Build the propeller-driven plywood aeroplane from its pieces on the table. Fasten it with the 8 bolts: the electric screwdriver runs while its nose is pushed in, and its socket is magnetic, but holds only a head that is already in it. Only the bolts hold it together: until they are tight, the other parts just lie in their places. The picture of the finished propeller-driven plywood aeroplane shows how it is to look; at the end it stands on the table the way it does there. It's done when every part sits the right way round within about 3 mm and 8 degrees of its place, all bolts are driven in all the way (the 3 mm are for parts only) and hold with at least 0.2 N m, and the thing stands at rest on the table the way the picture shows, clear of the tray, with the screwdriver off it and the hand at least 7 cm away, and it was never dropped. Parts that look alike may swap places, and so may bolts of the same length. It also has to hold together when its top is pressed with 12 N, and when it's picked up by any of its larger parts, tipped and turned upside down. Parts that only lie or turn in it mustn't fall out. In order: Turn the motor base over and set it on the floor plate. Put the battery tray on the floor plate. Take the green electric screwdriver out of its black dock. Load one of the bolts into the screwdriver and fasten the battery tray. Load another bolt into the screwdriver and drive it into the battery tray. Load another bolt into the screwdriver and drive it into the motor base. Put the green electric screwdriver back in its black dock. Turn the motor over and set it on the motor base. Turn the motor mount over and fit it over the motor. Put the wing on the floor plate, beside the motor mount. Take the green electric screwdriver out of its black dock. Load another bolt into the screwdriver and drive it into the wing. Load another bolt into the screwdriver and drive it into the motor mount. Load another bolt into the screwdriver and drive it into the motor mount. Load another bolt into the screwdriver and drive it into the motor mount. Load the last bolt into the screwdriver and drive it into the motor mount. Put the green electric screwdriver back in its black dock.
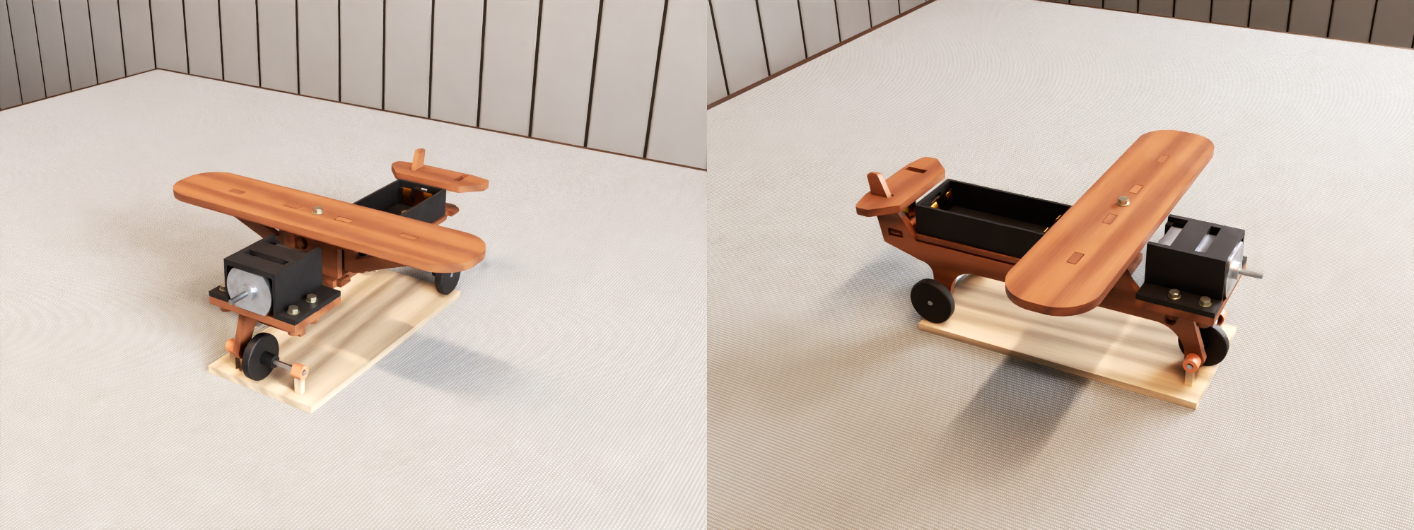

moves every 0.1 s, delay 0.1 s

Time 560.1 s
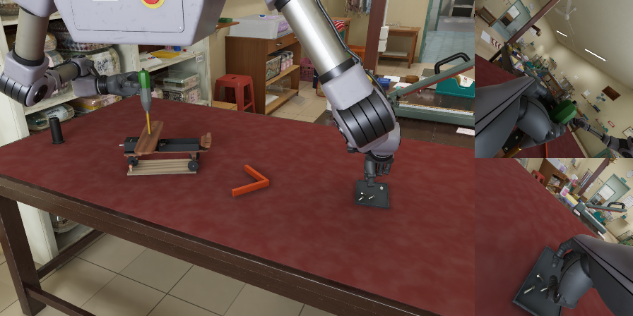C525 R598647514500600500527500596006t515532608i522561610m505544574r489540566l473538559e558563425 L425583565574502433433506426027t516475624i522433625m505433625r488434621l469438609e364567501

Lt503467487r498503500
Li499519494r498503499
L500503499i499519494r498504499
Li499519494r498504499
L499503499i499519494r498503499
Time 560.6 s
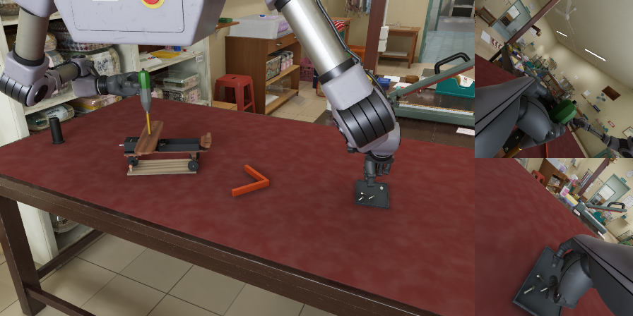C525 R598647514500600500527500596006t515532608i522561610m505544574r489540566l473538559e558563425 L425584565574502433433506426027t517475624i522432625m505433625r488434622l469438609e364567501

L499503499i499520494r498503499
Li499520494r498503499
Li499520494r498503499
L499503499t502468488i499520493r498503499
L499504499i499520493r498503499
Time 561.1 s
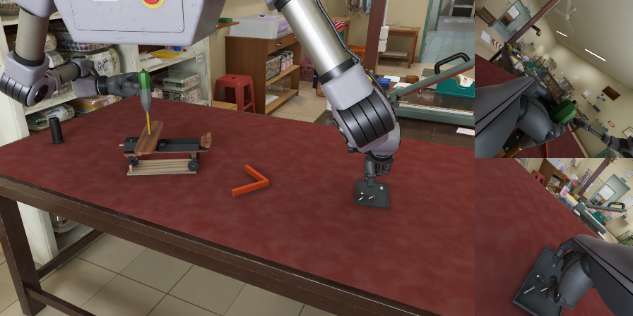C525 R598647514500600500527500596006t515532608i522561610m505544574r489540566l473538559e558563425 L425584565574502433433506426027t517475624i522432626m505433625r487433622l469438609e364567501

Li499520493r498503499
Li499520494r498503499
Li499520494r498503499
Li499520494r498503500
L500503499i499520493r498503500
